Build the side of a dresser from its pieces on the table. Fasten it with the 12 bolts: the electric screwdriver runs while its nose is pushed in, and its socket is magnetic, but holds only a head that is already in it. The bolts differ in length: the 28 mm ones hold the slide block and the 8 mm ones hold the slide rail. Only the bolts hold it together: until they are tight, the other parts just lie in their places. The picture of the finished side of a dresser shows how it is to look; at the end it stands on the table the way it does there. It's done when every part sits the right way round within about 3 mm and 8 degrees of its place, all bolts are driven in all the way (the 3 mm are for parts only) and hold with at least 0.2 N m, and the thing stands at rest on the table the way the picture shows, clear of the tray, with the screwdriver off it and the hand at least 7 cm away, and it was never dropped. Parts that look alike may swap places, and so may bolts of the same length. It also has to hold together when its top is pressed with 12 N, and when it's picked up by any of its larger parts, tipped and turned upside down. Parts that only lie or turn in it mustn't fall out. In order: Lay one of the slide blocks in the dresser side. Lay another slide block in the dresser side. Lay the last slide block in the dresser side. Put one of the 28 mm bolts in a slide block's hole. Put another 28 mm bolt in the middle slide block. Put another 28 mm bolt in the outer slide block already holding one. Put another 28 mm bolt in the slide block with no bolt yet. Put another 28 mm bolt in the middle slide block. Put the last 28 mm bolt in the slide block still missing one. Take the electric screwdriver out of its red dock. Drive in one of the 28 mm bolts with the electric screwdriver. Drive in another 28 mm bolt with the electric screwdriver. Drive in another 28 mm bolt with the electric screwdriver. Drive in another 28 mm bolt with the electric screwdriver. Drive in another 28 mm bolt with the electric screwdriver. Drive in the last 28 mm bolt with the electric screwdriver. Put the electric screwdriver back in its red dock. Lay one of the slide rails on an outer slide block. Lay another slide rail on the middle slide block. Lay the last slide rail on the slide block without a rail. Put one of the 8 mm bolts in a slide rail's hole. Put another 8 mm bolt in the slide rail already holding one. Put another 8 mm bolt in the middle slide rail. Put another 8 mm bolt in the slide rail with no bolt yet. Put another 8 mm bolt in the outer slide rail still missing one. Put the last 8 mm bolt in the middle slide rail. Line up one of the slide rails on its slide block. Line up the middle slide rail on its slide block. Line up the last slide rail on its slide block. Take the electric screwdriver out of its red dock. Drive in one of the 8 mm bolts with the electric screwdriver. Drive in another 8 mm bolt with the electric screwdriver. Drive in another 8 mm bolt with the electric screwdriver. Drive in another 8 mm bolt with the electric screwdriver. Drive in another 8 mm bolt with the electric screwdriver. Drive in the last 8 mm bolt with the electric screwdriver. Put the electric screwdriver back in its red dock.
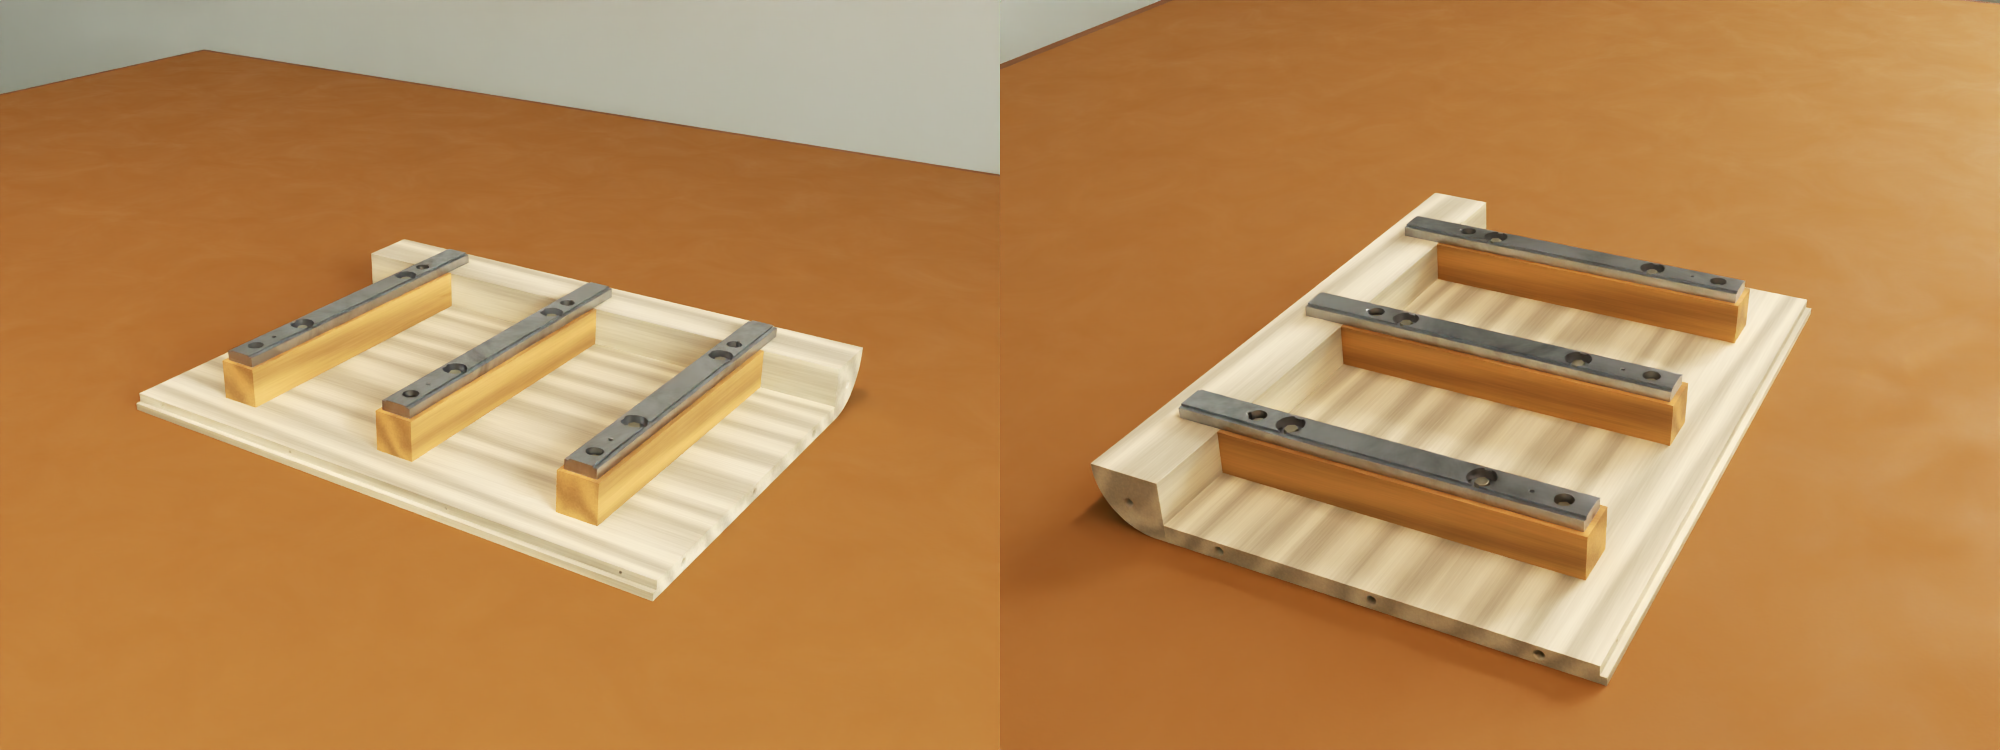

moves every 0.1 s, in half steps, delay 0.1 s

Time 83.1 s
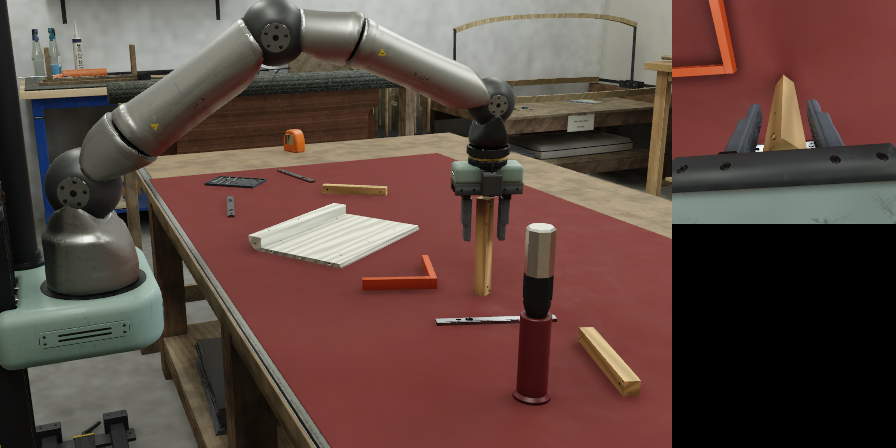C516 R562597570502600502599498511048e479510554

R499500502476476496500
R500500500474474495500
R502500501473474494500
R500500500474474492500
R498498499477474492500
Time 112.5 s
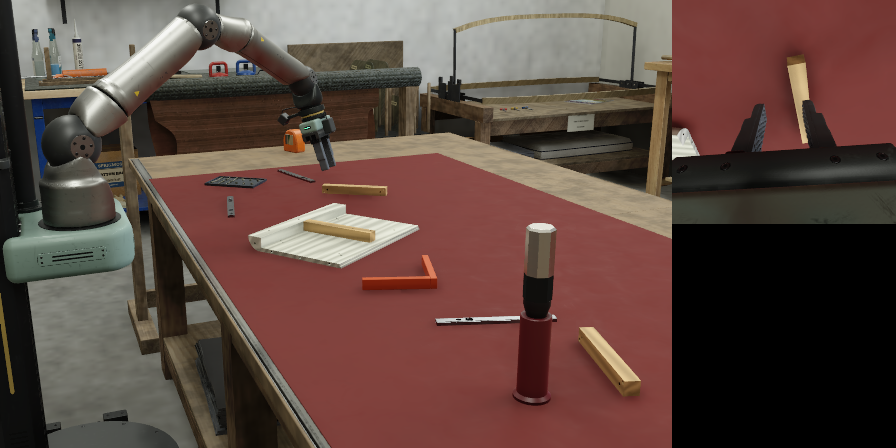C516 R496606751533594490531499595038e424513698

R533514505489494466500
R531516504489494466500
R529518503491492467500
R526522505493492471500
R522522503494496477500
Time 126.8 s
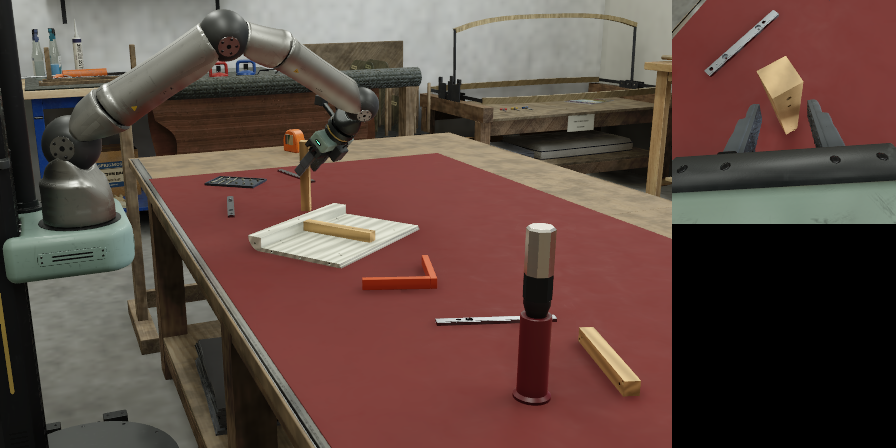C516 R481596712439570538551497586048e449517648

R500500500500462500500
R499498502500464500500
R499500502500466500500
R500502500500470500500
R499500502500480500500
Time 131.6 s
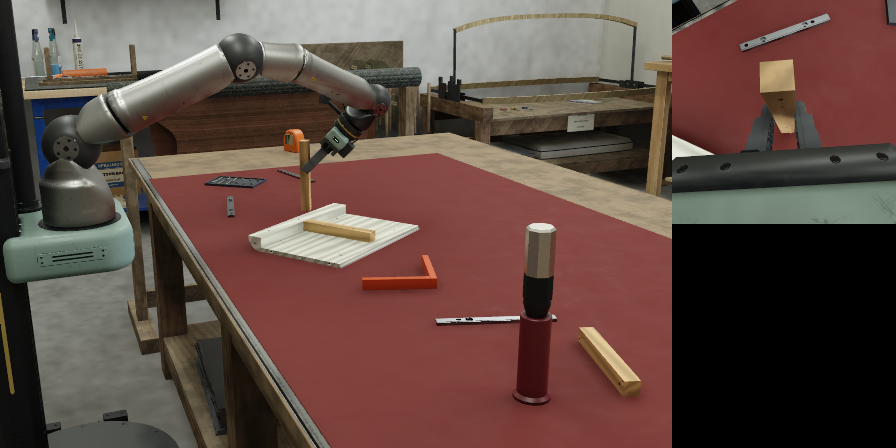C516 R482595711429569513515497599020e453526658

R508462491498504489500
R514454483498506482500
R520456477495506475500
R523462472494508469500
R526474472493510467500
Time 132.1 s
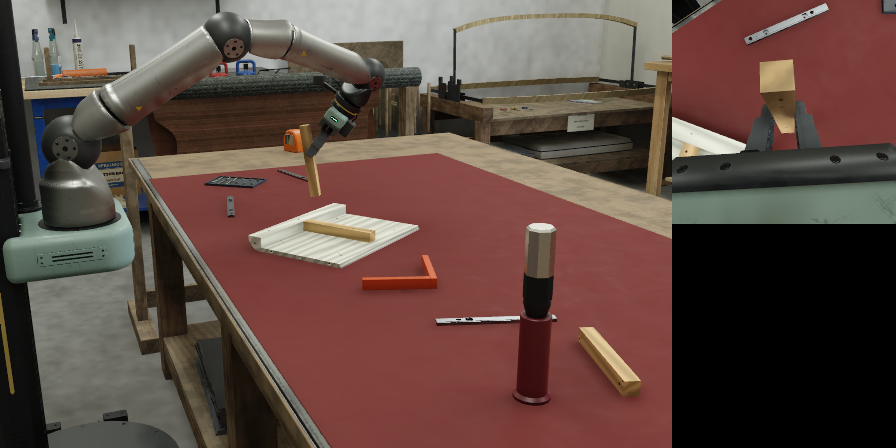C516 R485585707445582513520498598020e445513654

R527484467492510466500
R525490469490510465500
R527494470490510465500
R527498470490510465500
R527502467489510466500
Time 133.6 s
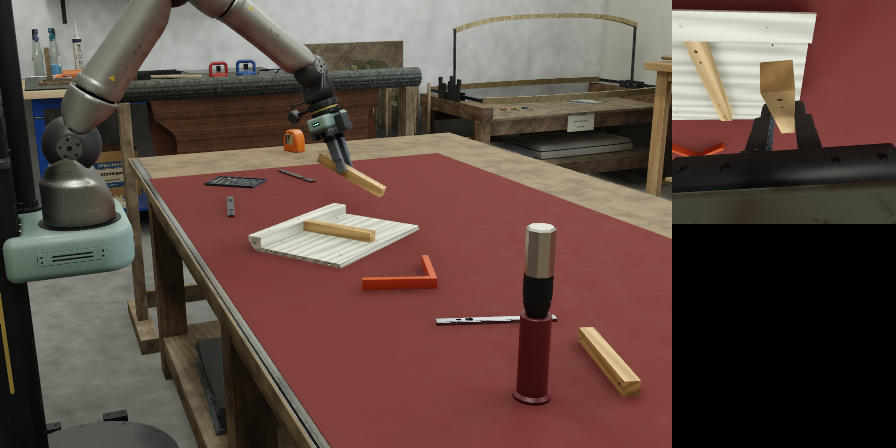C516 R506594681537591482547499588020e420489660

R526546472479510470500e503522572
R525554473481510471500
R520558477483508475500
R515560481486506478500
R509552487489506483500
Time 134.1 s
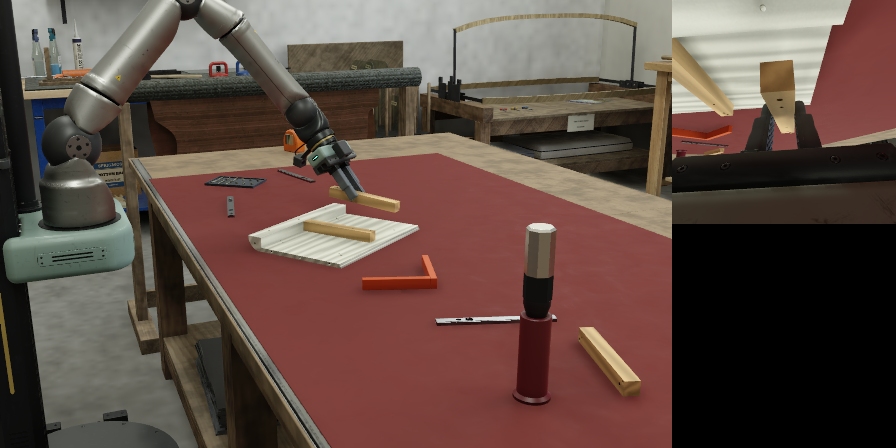C516 R513609674556575465553500585020e423498680

R504540493
R501528496498502496500
R498516499498500499500
R499506502
R500502500
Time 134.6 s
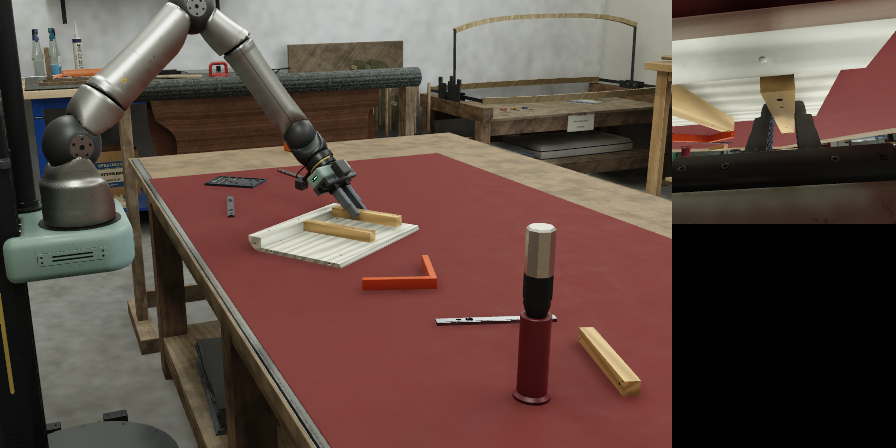C516 R513616674558572462555500584020e425503686

hold
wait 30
R499502502
R496504502
R496506502
R496506502
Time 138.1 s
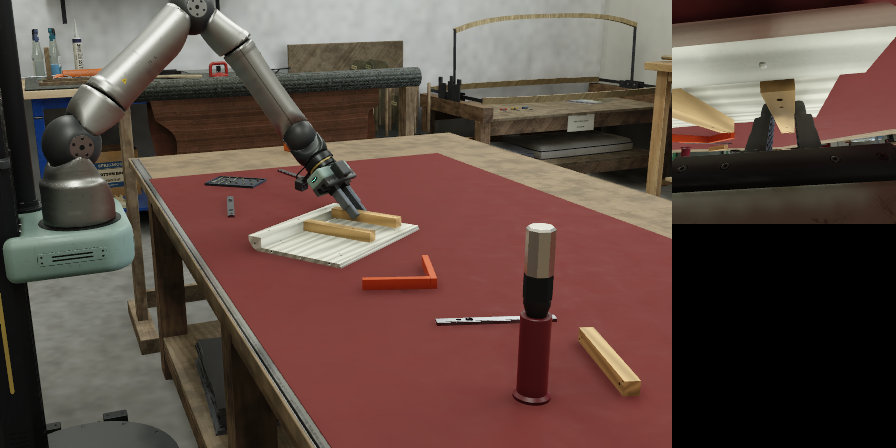C516 R512617674558572462555500584020e425504686

R499506502
R499506502
R500506500
R500504500
hold
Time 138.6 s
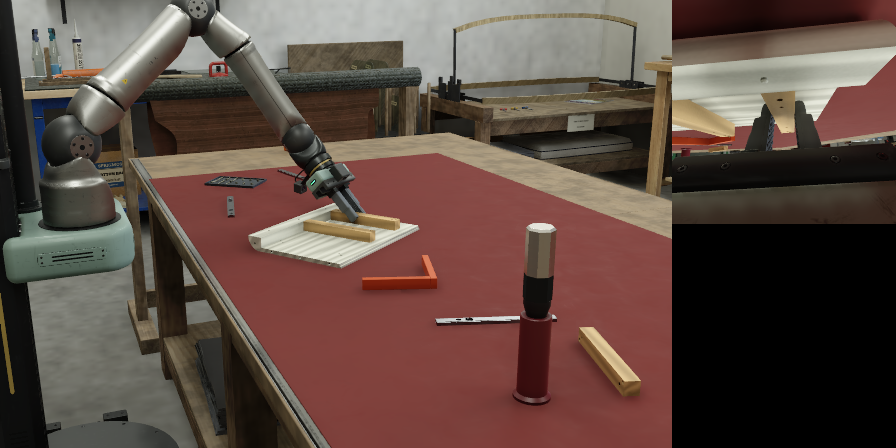C516 R512618674558572462555500584020e425504687

hold
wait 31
R500504500500500500515
R500504500500500500514
hold
hold
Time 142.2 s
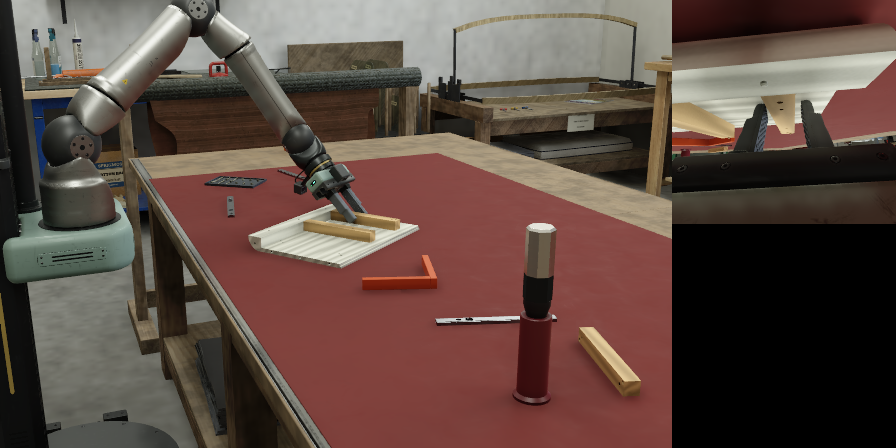C516 R512619674558572462554500584034e425505688

hold
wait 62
R500496500
R500492500
R501484498
R502476497500502500500
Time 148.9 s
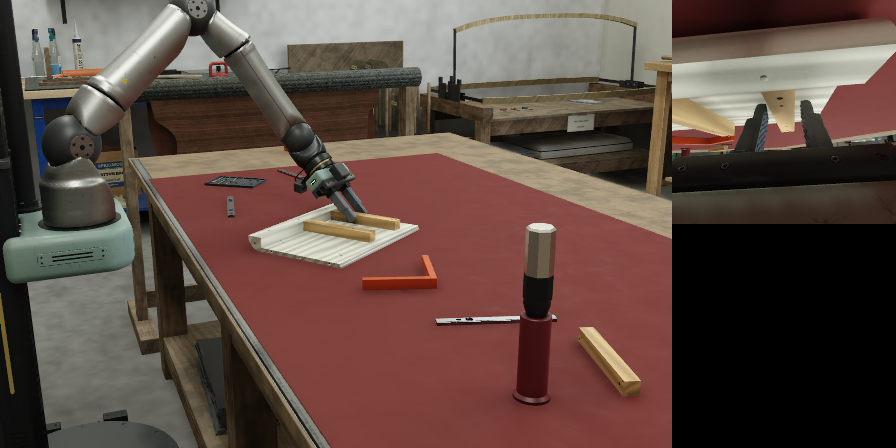C516 R512617674558572462555500584034e425504687

R506466492500506500500
R512464486500512500500
R520466477500520500500
R527470467500526500504
R531476461500530500500
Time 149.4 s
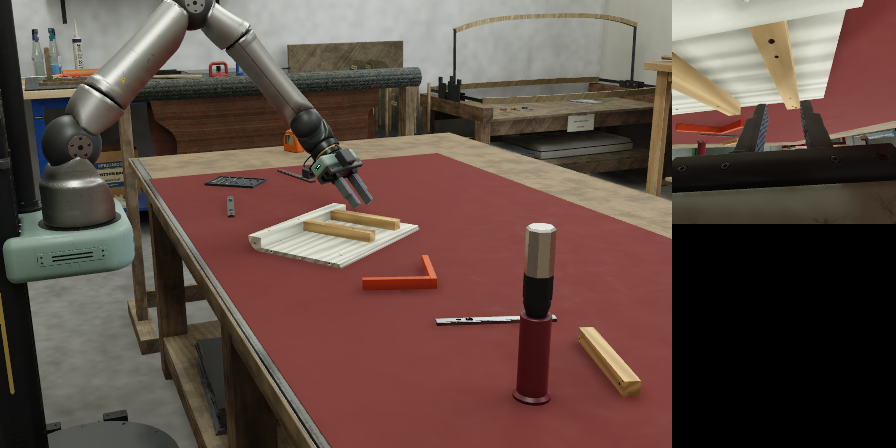C516 R516608669552572454566500575036e426501681

R535482458498534499500
R536486457498536499500
R536490457500536500500
R536494457500534500500
R534498460498532499500
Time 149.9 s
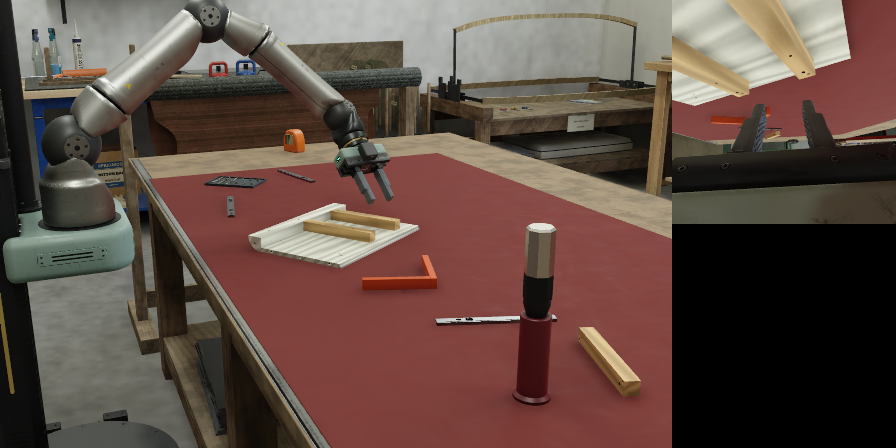C516 R526604658534572439587500549038e436510677

R527500467498526499500
R521502476500520500500
R514502486500514500500
R508502491
hold
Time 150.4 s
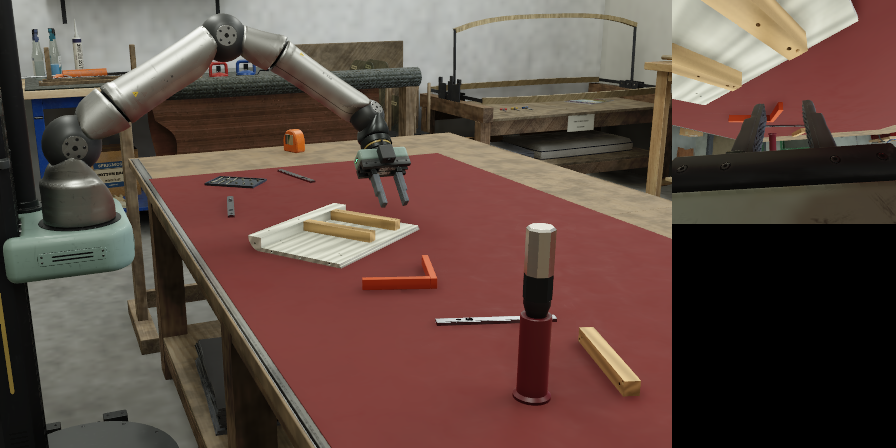C516 R531605653524571434594501534038e443518675

hold
hold
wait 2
R500500500500502500500 B500499500
B500494500
B500487500
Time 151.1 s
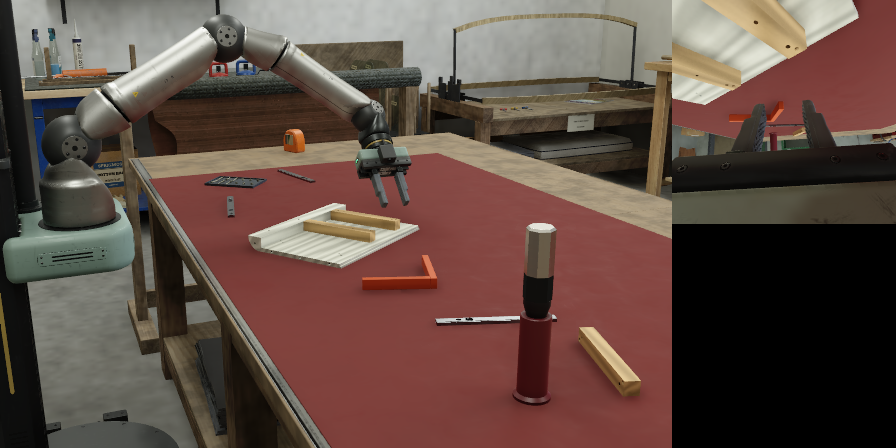C516 R531605652523571434594500533038e443518674

B499479500
B499471500
B500465500
B500459500
B500453500
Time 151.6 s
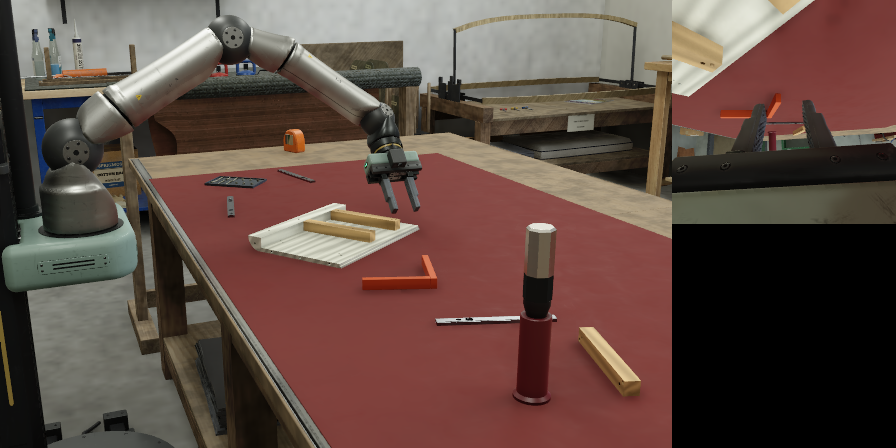C516 R537605636523571434594500533038e449518659

B500448500
B499443500
B499439500
B500435500
B500433500
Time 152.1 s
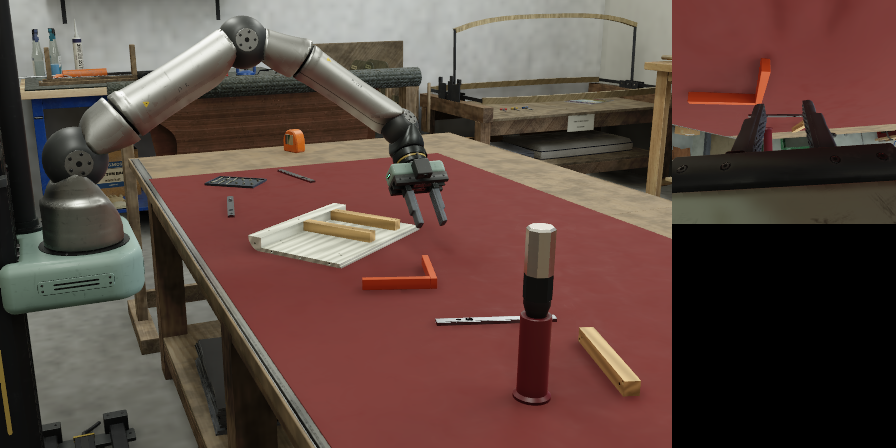C516 R548605606523571434594500533038e460518629

B500431500
B499429500
B499429500
B500429500
R502502501 B500430500
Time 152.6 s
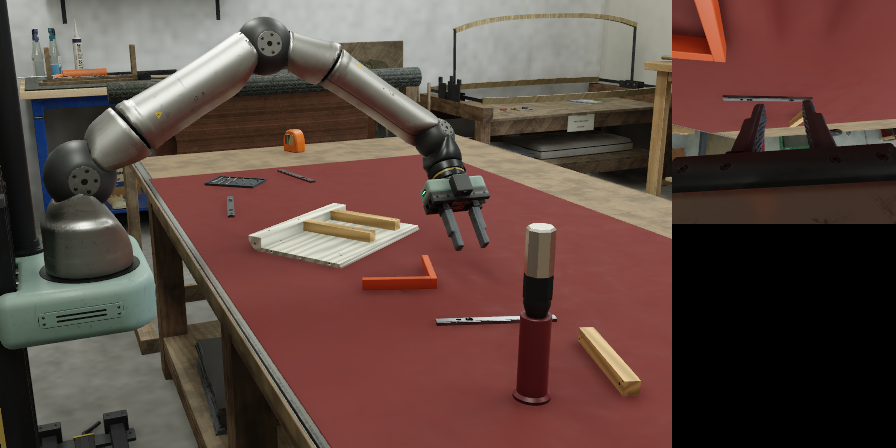C516 R562605570523571434594500533038e474518593

B499432500
B499435500
B500438500
B500442500
B500447500
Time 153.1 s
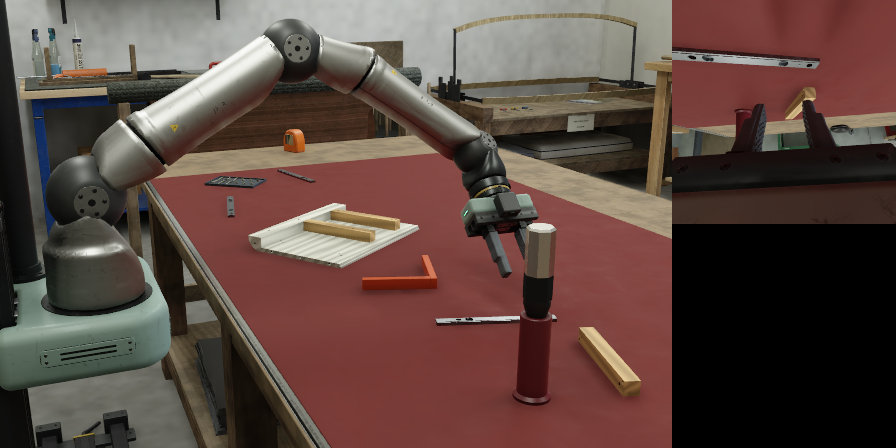C516 R575605537523571434594500533038e487518559

B500452500
B499457500
B499464500
B500471500
B500477500
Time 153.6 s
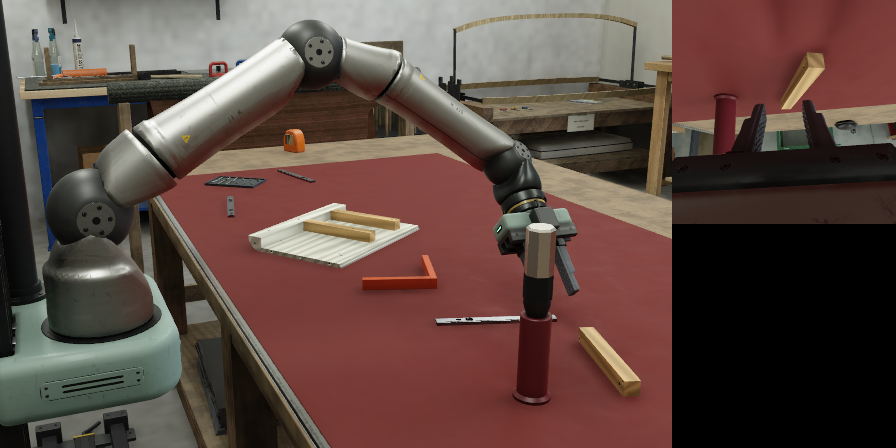C516 R582605516523571434594500533038e494518539

B500484500
B500492500
hold
hold
hold
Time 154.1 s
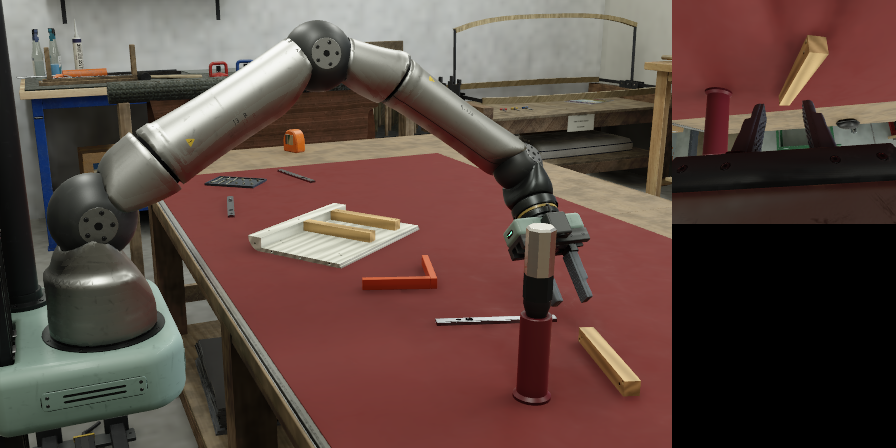C516 R584605512523571434594500533038e496518535

hold
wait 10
R502500497500502500500
R507500493500506500500
R513504484500512500500
R521510476500520500500
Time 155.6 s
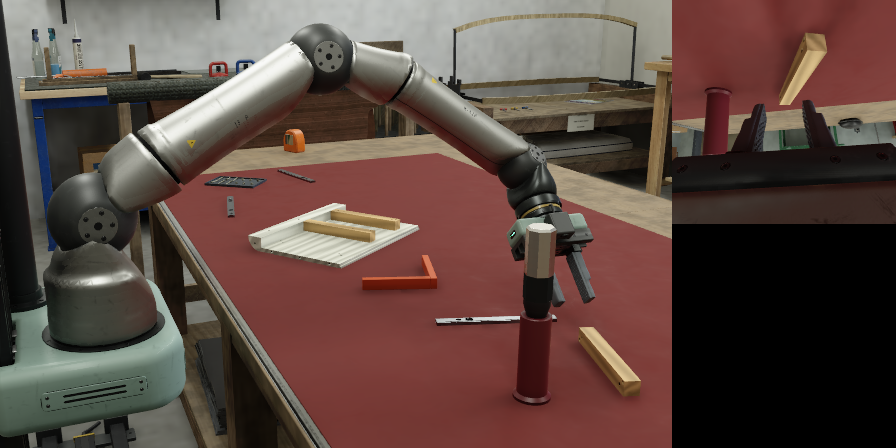C516 R585605510520571433596500529038e498521534

R528522468500524500500
R530532465498526499500
R524536471498522499500
R517536478500516500500
R511524488500510500500
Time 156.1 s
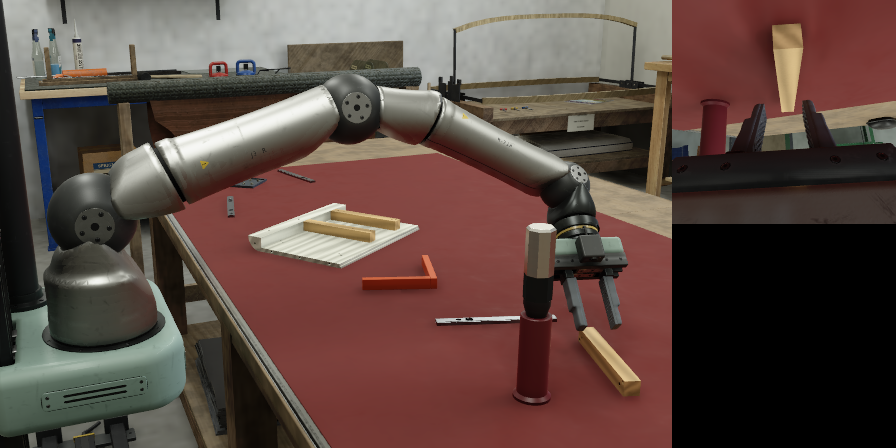C516 R592613503506571430600500508038e508540530

R506514494
hold
hold
hold
hold
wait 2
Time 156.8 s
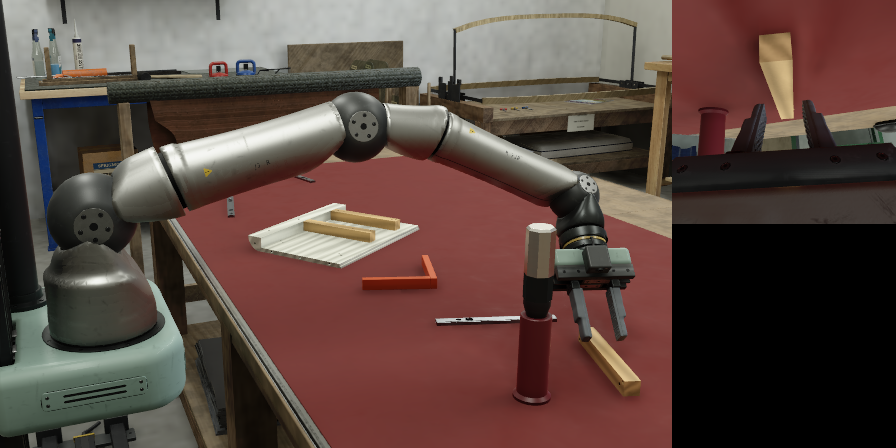C516 R593615502504571430600500507038e509543529

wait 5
R500502500
R500506500
R500512500
R500518500
R499522502
R499518502
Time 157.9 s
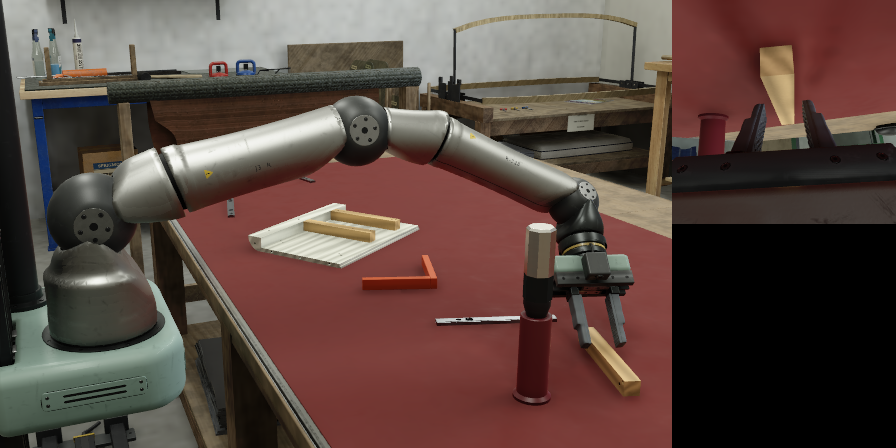C516 R593618502504571430600500506038e509545529

R500512500
hold
hold
R500498500500500500462
hold
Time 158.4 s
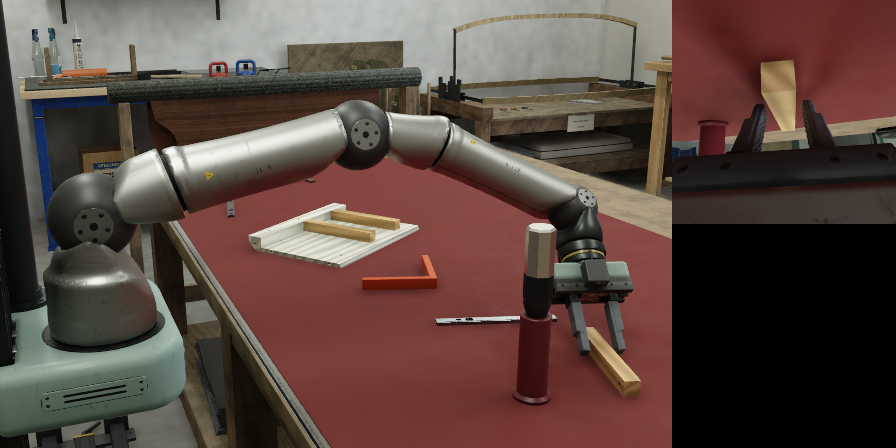C516 R593620502504571429600500507021e510546529

hold
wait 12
R500496500
R498486503
R495476504504500501500
R488468511510502499500
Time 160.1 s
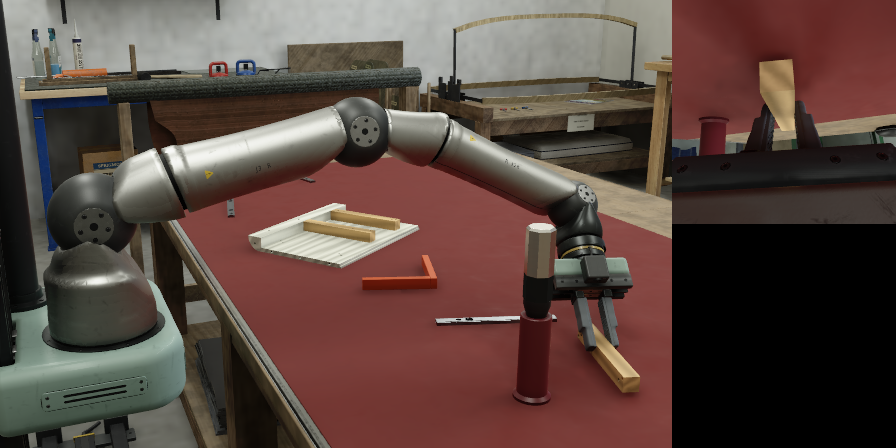C516 R592617503504572430600500507020e509543529

R480460520516502501500
R471460533523504501500
R463462538531506501500
R460466543535504502500
R458470544538504501500
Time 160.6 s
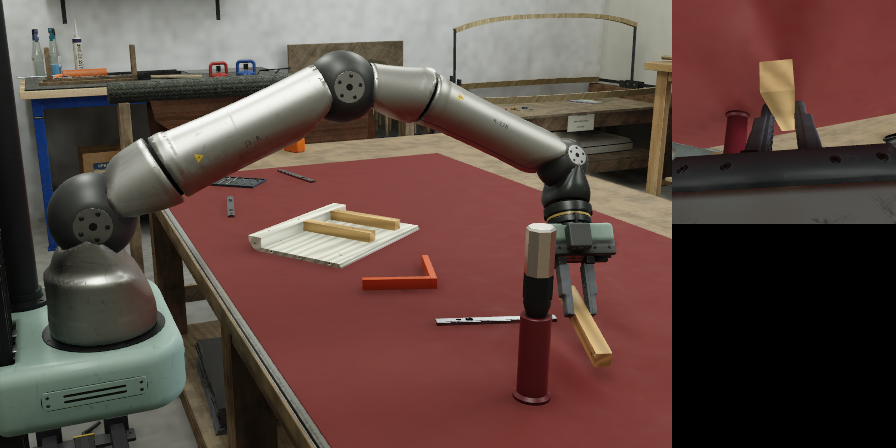C516 R584607512502586449600499503020e502524525

R457474546536506500500
R457476546536506500500
R457478546536504500500
R458478544536504500500
R458478544536504500500
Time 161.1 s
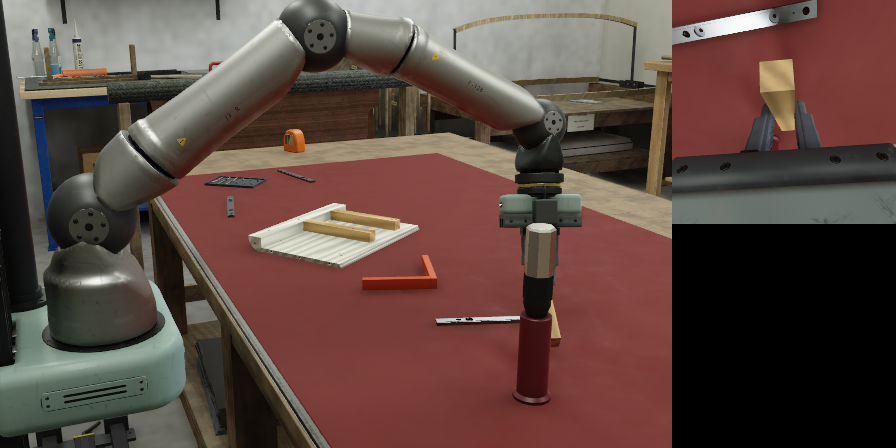C516 R572600525501598481600498499020e493507516

R457480543538506501500
R457484543537506498500
R458484544537504498500
R457484546537504498500
R457486543537504498500
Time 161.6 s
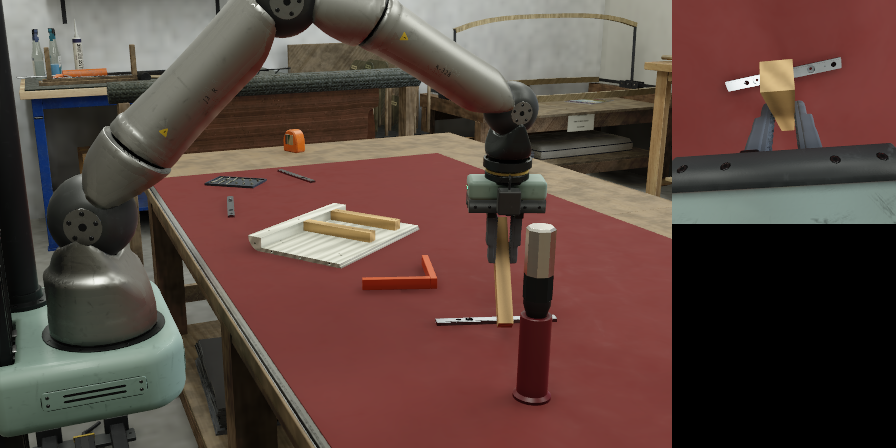C516 R561594538503599515600498493020e484496506

R457486543535504497500
R458488544535504497500
R457490546538504497500
R457490543538506497500
R457494543537504496500
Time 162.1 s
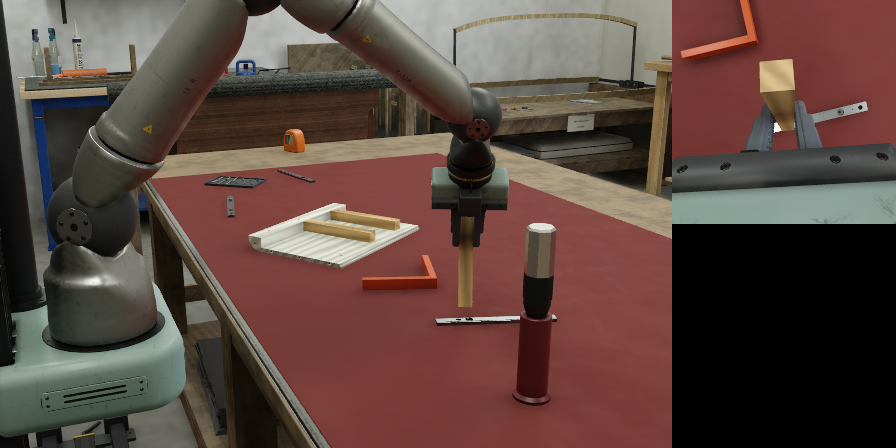C516 R549591550508588547599498488020e476490496

R458500544534504496500
R463506538531504497500
R470512531527502496500
R480518520518502498500
R488522511512502501500
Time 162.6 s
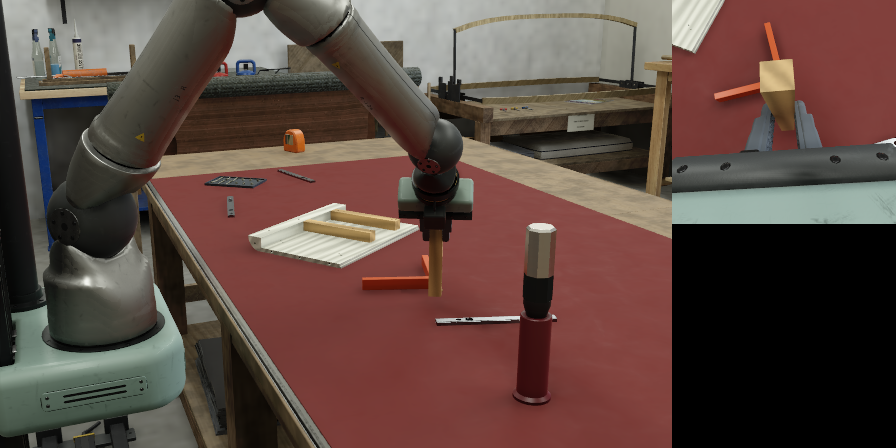C516 R540593559513572568599498484020e476492484

R494520506
R499516502503500499500
R500510500
R501508498
hold
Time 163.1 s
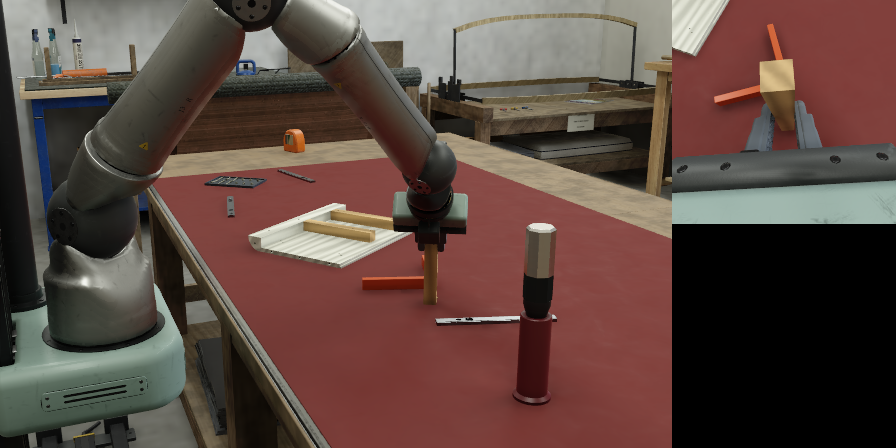C516 R539596560513570570599498484020e478495481

R500506500
hold
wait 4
R500506500498500499528
hold
R501504503
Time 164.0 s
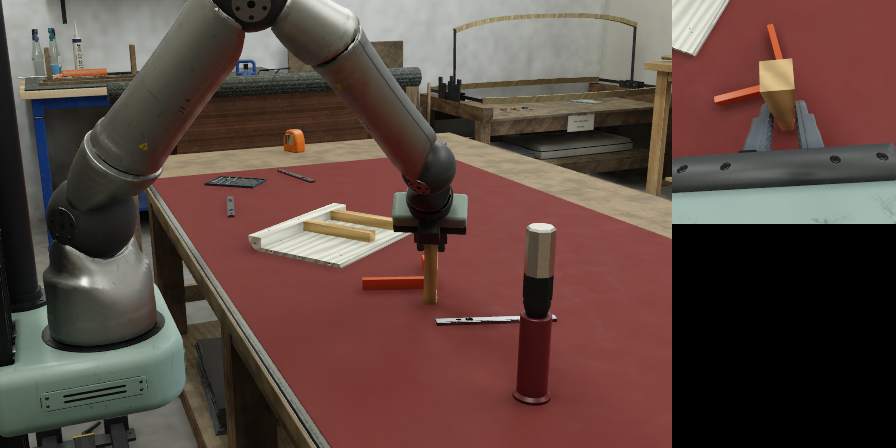C516 R539597560513570570599497484048e478495480

hold
R500500500
hold
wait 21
R500500500500496500500
R500500500500492500500
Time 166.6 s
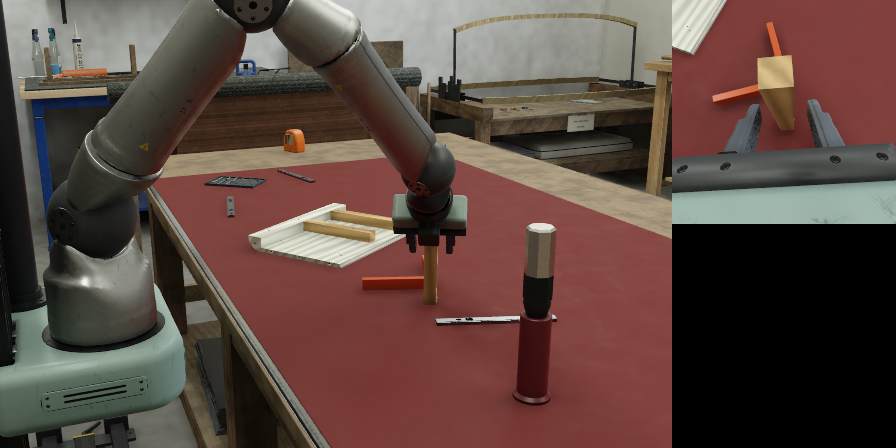C516 R539597560512571570599497485048e479495481

R500500500500486500500
R500500500500476500500
R500500500500468500500
R499500502500464500500
R500500500499464502500
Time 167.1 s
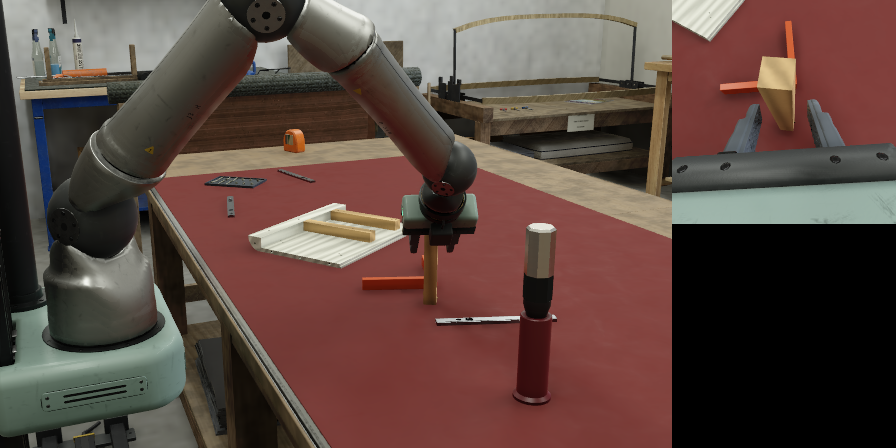C516 R539597560496570571600497509048e484499482

R502500501502464501500
R502500501502462501500
R500500500500462500500
R499500502500464500500
R499500502500462500500
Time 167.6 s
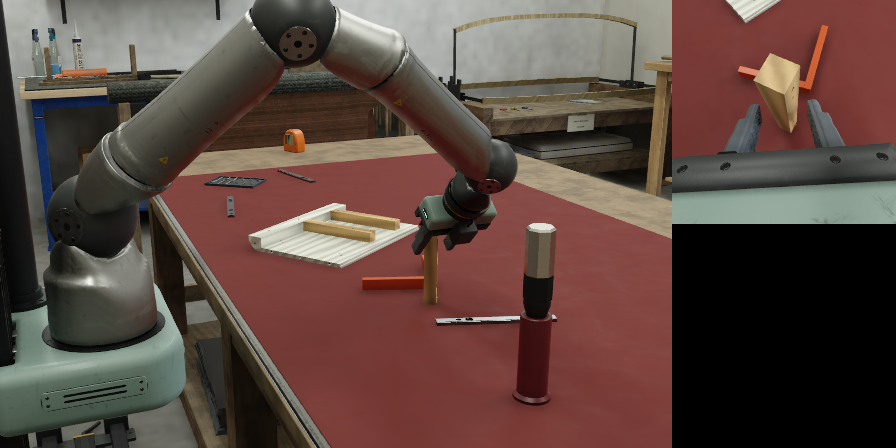C516 R538597559471570565590498543048e492507484

R502500501500462500500
R502500501500462500500
R500500500500464500500
R499500502500464500500
R499500502502462501500
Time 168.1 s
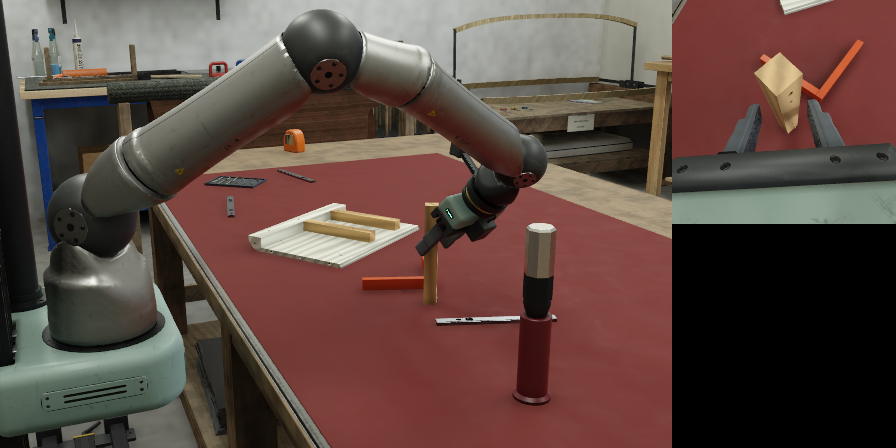C516 R539597558450570551569497572048e500515490

R499500502501462503500
R499500502499464502500
R499498502500464500500
R500498500500462500500
R500500500500462500500
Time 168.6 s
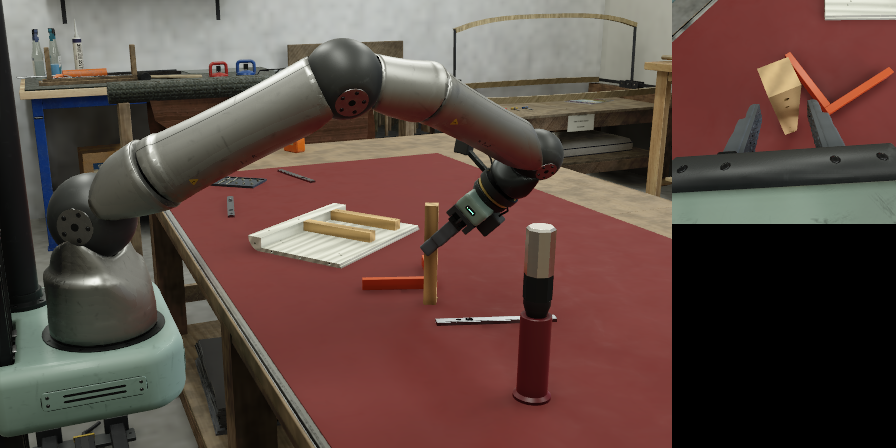C516 R539596558435570530540498592048e506524499

R499500502500466500500
R499500502500470500500
R499500502500478500500
R500500500500488500500
R500500500500494500500
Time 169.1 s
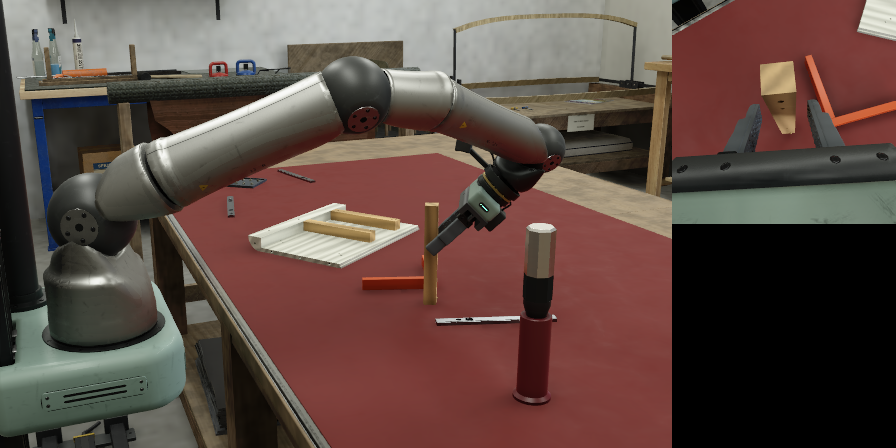C516 R539596558429570514517497599048e508529507

hold
R500500500
hold
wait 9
R502500501
hold
